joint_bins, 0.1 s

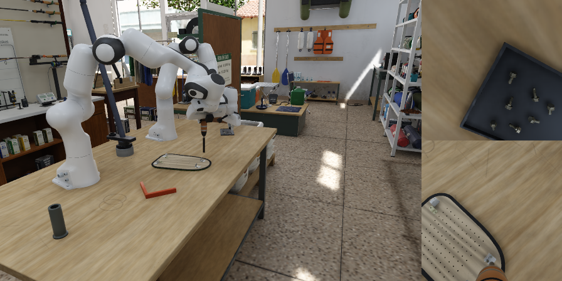R joints 17 23 20 106 30 66 62, 497 59 236, -45 38 -81, 66 75 -2, 33. L joints -34 19 2 146 -3 15 23, 441 594 47, 0 0 -100, -79 61 0, 11. Camera 1134 -1220 605, -40 86 -32, 91 42 -2

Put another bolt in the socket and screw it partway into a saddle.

128 128 128 128 128 128 128 73 128 130 128 127 128 126 128 36
